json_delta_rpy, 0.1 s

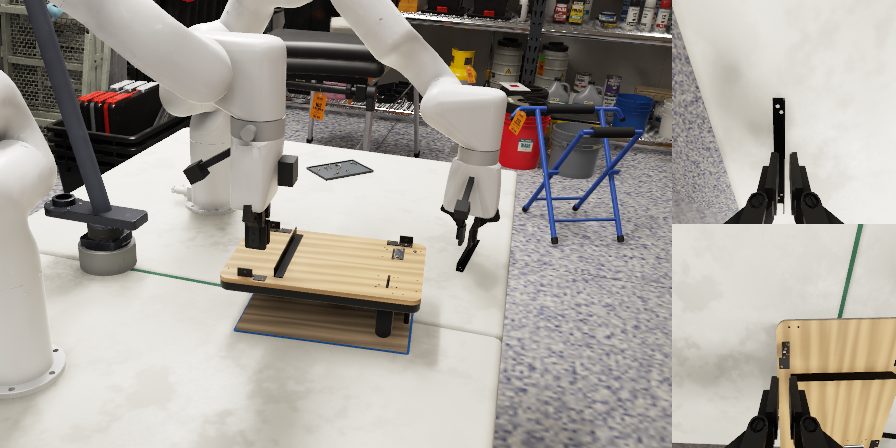R 336 -122 176, 0 2 -100, -9 100 2, 10. L 624 266 54, 0 -1 -100, -99 12 0, 11. Camera 670 -1010 610, -22 89 -40, 96 26 5

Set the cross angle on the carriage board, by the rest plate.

{"left": {"position": {"x": -0.1, "y": 0.4, "z": -3.9}}}
